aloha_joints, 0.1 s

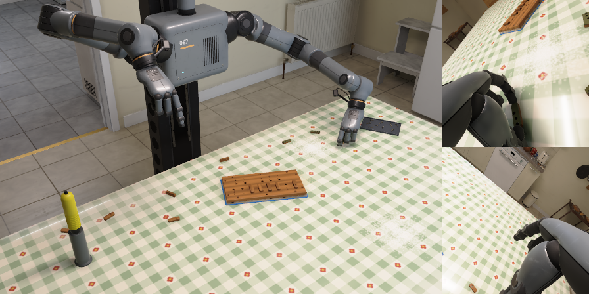R joints 46 122 -31 128 101 -56 37, 504 -360 346, 0 0 -100, 100 0 0, 71, tips 17 -13 122, 29 105 124, 6 44 75, -13 40 67. L joints 16 62 -19 91 92 -63 -51, 551 364 -1, 0 -1 -100, -53 85 -1, 20, tips 17 -21 107, 26 -71 108, 6 -44 69, -13 -40 61. Torso joints 588. Base. Camera 1477 -869 950, -68 48 -55, 59 81 -2
[0.275, 1.077, -0.326, 1.588, 1.600, -1.107, -0.892, 0.21, 0.017, -0.021, 0.107, 0.026, -0.071, 0.108, 0.006, -0.044, 0.069, -0.013, -0.040, 0.061, 0.804, 2.125, -0.547, 2.229, 1.767, -0.978, 0.646, 0.74, 0.017, -0.013, 0.122, 0.029, 0.105, 0.124, 0.006, 0.044, 0.075, -0.013, 0.040, 0.067, 0.588, 0.000, 0.000, 0.000]

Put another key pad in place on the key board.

[0.232, 1.099, -0.306, 1.650, 1.567, -1.056, -0.884, 0.18, 0.018, -0.024, 0.107, 0.026, -0.068, 0.108, 0.006, -0.044, 0.067, -0.013, -0.041, 0.059, 0.805, 2.128, -0.548, 2.230, 1.769, -0.976, 0.646, 0.74, 0.017, -0.013, 0.122, 0.029, 0.105, 0.123, 0.006, 0.043, 0.075, -0.013, 0.040, 0.067, 0.588, 0.000, 0.000, 0.000]
